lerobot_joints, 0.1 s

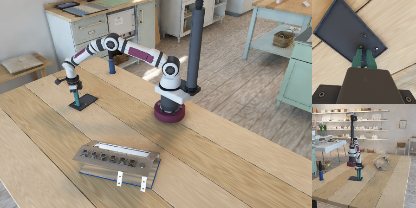R joints 55 63 62 -17 64 147, 302 -433 19, 1 0 -100, 65 76 1, 10. Camera 838 678 850, -59 -55 -59, -68 73 0
{"j1.pos": 55.2, "j2.pos": 62.9, "j3.pos": 62.4, "j4.pos": -17.5, "j5.pos": 63.9, "j6.pos": 147.5, "grip.pos": 13}

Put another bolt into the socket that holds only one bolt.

{"j1.pos": 55.1, "j2.pos": 63.1, "j3.pos": 62.4, "j4.pos": -17.4, "j5.pos": 63.6, "j6.pos": 147.7, "grip.pos": 13}
